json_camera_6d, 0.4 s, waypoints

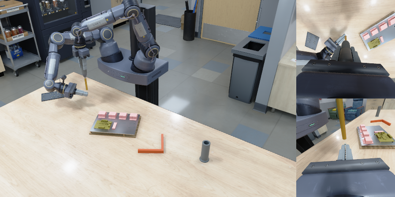R -389 -28 1722, 97 23 11, -4 55 -84, 2. L -382 -187 1618, 1 85 53, 68 38 -62, 31. Base. Camera 1007, -2 -84 -54
{"right": {"position": [-0.389, -0.028, 1.722], "rotation": [0.254, -0.804, -0.537, -0.039, 0.546, -0.837], "gripper": 0.002}, "left": {"position": [-0.382, -0.187, 1.618], "rotation": [0.729, -0.371, 0.575, 0.684, 0.385, -0.620], "gripper": 0.031}, "base": [0.000, 0.000, 0.000]}

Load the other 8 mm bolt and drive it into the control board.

{"right": {"position": [-0.389, -0.028, 1.722], "rotation": [0.254, -0.804, -0.537, -0.038, 0.546, -0.837], "gripper": 0.000}, "left": {"position": [-0.382, -0.173, 1.628], "rotation": [0.729, -0.371, 0.575, 0.685, 0.385, -0.619], "gripper": 0.000}, "base": [0.000, 0.000, 0.000]}
